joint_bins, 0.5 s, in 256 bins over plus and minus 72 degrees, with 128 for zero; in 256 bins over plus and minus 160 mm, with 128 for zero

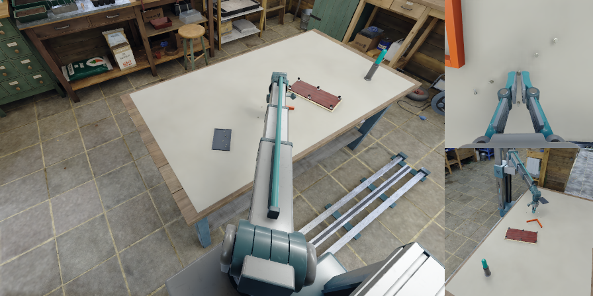R joints 45 80 192 192 -3 -78 77, 631 -606 40, -2 -6 -100, -85 53 -1, 6. Torso joints 680. Base. Camera 18 130 902, 51 -33 -79, -54 -84 0

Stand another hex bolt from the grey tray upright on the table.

128 127 129 129 128 128 127 1 128 128 128 128
